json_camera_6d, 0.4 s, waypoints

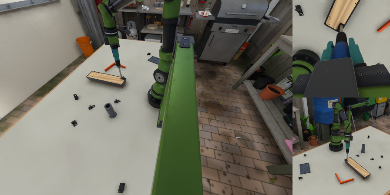R -189 -256 609, -5 63 77, -41 -72 56, 34. Camera 540, 0 -62 -78
{"arm": {"position": [-0.189, -0.256, 0.609], "rotation": [-0.912, 0.289, -0.290, -0.407, -0.720, 0.562], "gripper": 0.034}}

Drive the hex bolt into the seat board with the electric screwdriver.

{"arm": {"position": [-0.189, -0.253, 0.611], "rotation": [-0.912, 0.287, -0.293, -0.407, -0.720, 0.562], "gripper": 0.024}}
